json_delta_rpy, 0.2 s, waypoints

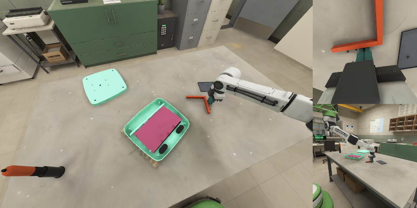R 774 -307 772, 1 2 -100, 93 -36 0, 6. Base. Head -20 56. Camera 509 171 1361, 52 -19 -83, -34 -94 0

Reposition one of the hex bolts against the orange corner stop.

{"arm": {"position": {"x": -2.7, "y": -7.7, "z": 0.6}, "rotation": {"roll": 0.1, "pitch": -0.2, "yaw": 0.0}, "grip": 0.00}, "base": {"forward": 0.1, "left": -0.1, "turn_left": 0.0}}
